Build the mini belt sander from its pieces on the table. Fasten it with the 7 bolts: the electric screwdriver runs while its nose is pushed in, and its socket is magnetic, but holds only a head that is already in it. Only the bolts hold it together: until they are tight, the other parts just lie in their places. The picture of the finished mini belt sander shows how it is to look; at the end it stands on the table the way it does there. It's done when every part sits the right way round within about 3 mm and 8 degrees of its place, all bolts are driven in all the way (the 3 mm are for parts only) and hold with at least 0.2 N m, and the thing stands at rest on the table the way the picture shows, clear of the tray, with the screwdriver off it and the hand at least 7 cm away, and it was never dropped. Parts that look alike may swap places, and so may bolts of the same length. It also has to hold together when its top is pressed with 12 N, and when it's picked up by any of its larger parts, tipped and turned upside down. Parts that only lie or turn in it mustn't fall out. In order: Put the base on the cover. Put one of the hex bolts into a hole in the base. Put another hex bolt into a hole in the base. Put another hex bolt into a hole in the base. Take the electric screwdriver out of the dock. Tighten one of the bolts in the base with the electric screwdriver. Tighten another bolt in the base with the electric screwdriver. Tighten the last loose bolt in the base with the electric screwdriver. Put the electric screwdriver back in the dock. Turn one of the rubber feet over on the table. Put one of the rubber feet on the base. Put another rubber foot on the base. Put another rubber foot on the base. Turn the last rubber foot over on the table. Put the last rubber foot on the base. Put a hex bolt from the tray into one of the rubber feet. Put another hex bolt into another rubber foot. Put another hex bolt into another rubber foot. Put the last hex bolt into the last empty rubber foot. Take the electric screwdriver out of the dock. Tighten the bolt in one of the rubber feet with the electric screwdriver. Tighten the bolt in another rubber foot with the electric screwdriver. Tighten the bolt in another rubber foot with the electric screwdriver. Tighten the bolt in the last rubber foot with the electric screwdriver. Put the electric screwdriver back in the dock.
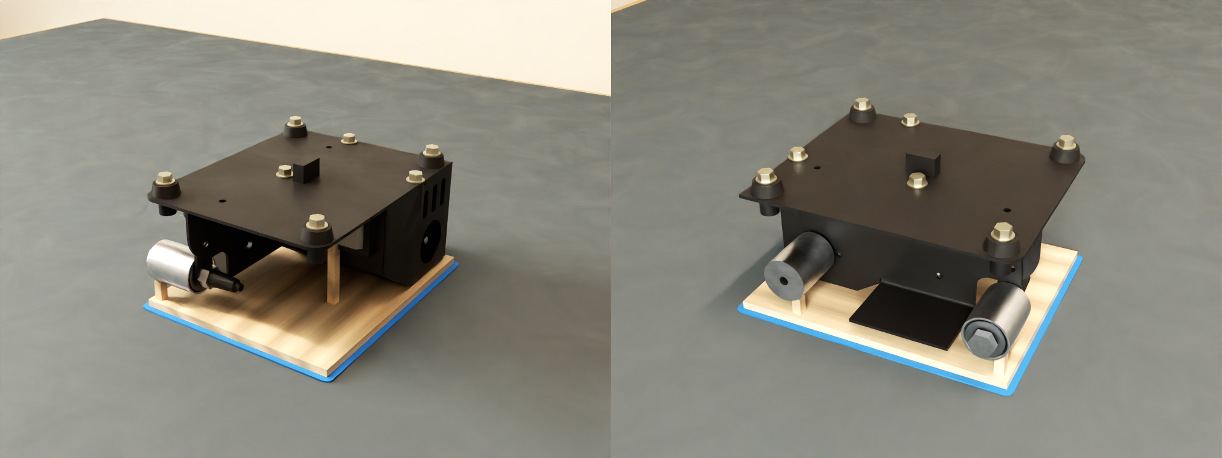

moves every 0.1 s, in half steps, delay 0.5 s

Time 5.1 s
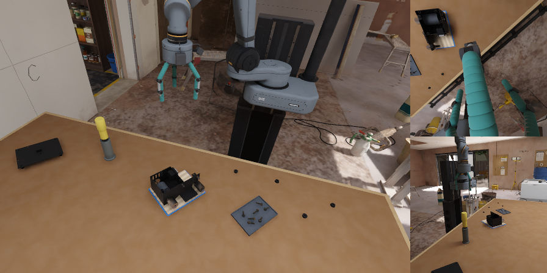C539 R487604438500600500403500526128e535501456

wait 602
B500495500
B500487500
B500478500
B500469500
B500460500
B500453500
B500447500
B500441500
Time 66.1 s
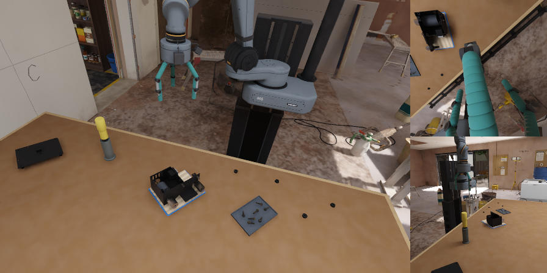C539 R484604438499600500403499526128e532501457

B500436500
B500433500
B499431500
B499430500
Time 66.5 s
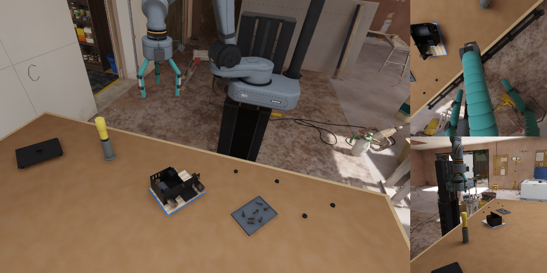C539 R466604443499600500403499526128e517501461

B500430500
B500432500
B500435500
B500438500
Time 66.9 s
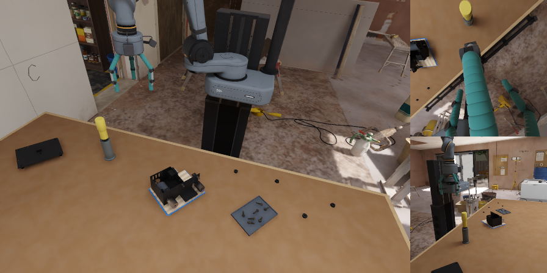C539 R439604451500600500403500526128e491501468

B500443500
B500450500
B500457500
B500464500
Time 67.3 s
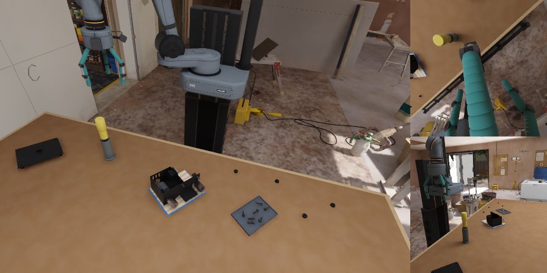C539 R410604459500600500403500526128e462501476

B500472500
B500482500
B500491500
hold
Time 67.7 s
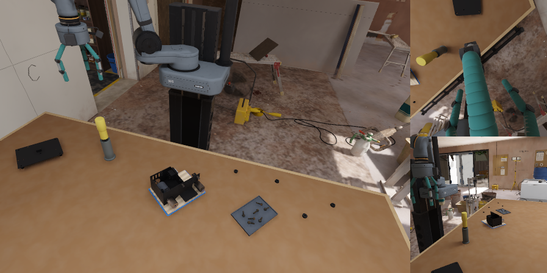C539 R387604465500600500403500526128e438501483

hold
hold
hold
hold
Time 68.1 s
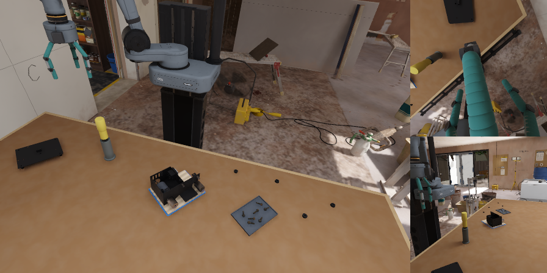C539 R377604468500600500403500526128e426501486

hold
hold
hold
hold
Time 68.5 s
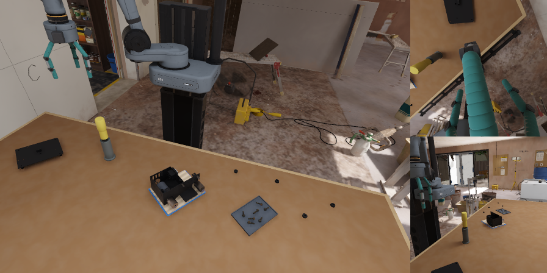C539 R377604468500600500403500526128e425501486

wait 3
R500502500
R500510500e500510500
R500522500e500522500
R500534500e502536501
R500546500e502548501
R500556500e502558501
R500562500e502566501
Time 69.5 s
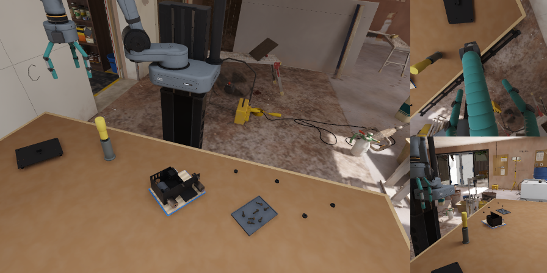C539 R377604468500600500403500526128e425501486

R500566500e504576500
R500568500e508584502
R500566500e513590505
R500562500e518596506
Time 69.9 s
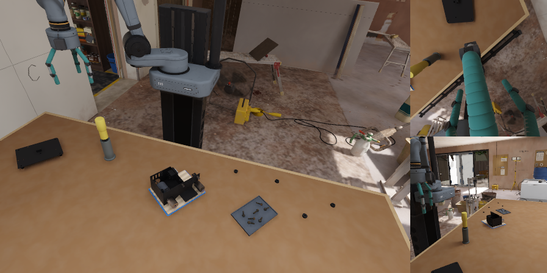C539 R377611468500600500403500526128e425508486

R498554499e521596508
R498544499e524590510
R500532500e525582508
R500520500e525566508
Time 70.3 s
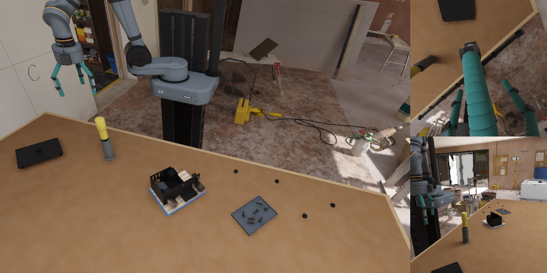C539 R377625468499600500403499526128e423518486

Re519548507
hold
hold
hold
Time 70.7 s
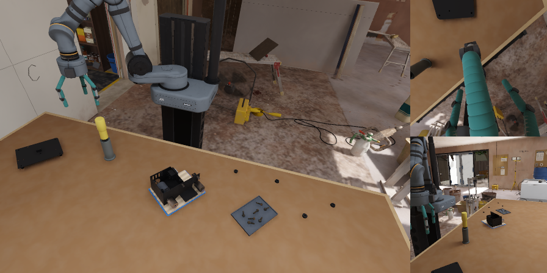C539 R377638468499600500403499526128e423531486

hold
hold
hold
hold
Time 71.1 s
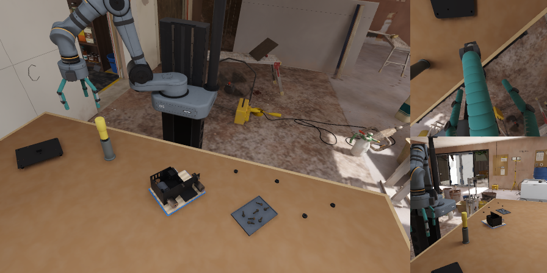C539 R377639468499600500403499526128e425536487

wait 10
R500492500
R498482499500500500460
R488474486500502500460
R471470467500502500460
R454482443500504500460
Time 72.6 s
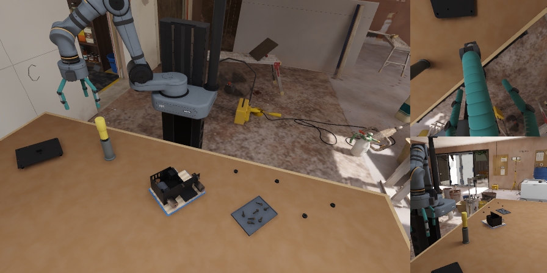C539 R377640468500600500403500526128e425536486

R442498429500506500460
R434510422500508500460
R432516423500508500460
R433522424499506502460
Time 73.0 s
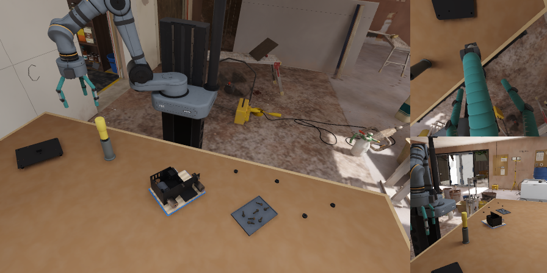C539 R376636467499600500404500527120e425536486

R435528425499506502460
R438534424498506503460
R440542425498506503500
R443554432498506503500
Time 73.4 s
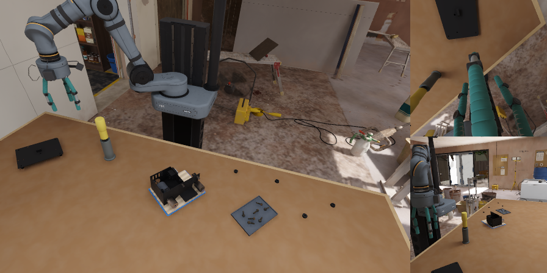C539 R363635451501600500405500532079e410542474

R449564437499506502500
R462572454
R475576471498502503500
R486568485
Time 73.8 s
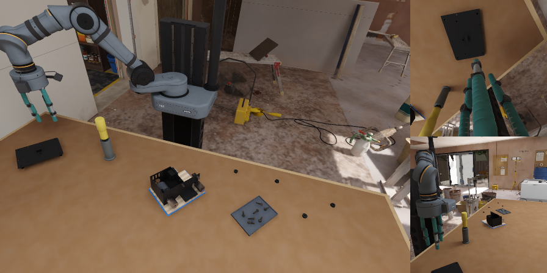C539 R351640437501600501407501535048e400551464

R494556490
R497540494
R498524499
R499512502
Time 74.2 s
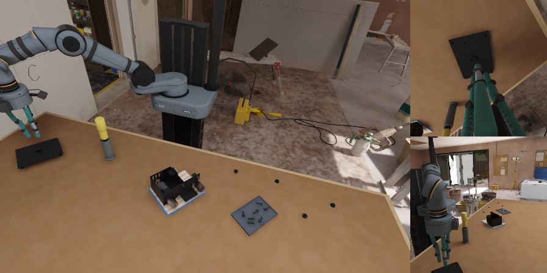C539 R341653425502600501408501539026e389567453

hold
hold
hold
hold
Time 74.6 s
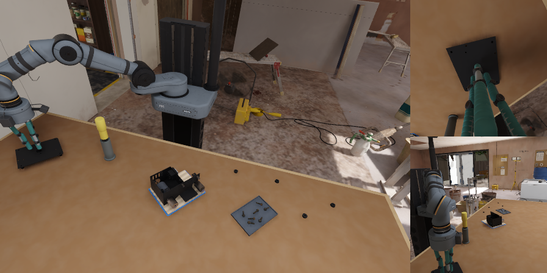C539 R339665422500600501408500539026e386573451

hold
hold
hold
hold
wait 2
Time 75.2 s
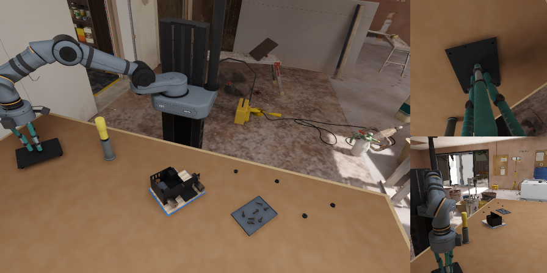C539 R339667422500600500408500539026e386573451

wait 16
R500502500
R499506497
R499508495
R499510495
R499512497
R500512500
R499508502
R499504502
hold
